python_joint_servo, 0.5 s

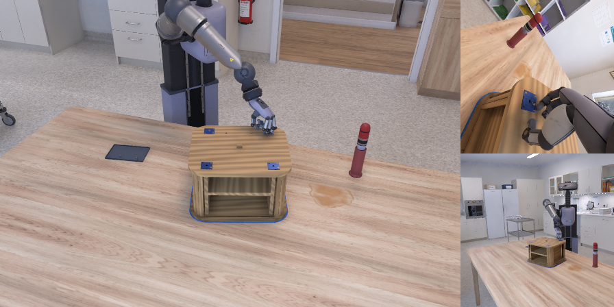R joints 126 18 27 88 -75 -24 33, 604 -103 191, 0 -19 -98, 92 39 -7, 11, tips 15 23 90, 14 56 92, 5 37 62, -9 33 55. Torso joints 782. Base. Camera 1559 -837 912, -70 45 -56, 53 85 1
arm.servo_j([2.207, 0.316, 0.476, 1.534, -1.315, -0.423, 0.575])
arm.gripper.move(0.011)
arm.move_thumb(0.015, 0.023, 0.090)
arm.move_index(0.014, 0.056, 0.092)
arm.move_middle(0.005, 0.037, 0.062)
arm.move_ring(-0.009, 0.033, 0.055)
torso.move(0.782)
base.move(0.000, 0.000, 0.000)

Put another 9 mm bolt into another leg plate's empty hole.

arm.servo_j([2.218, 0.295, 0.468, 1.551, -1.324, -0.415, 0.609])
arm.move_thumb(0.015, 0.023, 0.091)
base.move(0.000, 0.000, 0.001)
